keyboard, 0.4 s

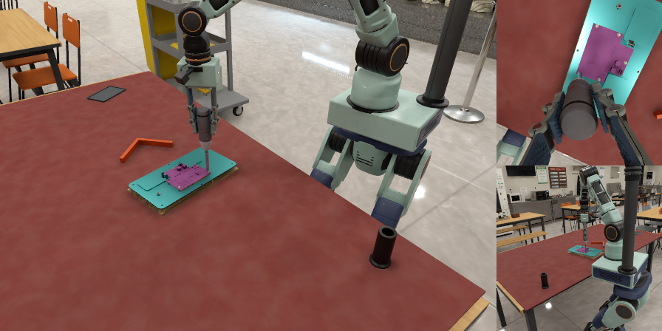R -124 487 915, 1 100 0, -99 1 14, 36. Base. Camera 671, 0 56 83, 100 1 0

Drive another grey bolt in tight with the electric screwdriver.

> f2 x16
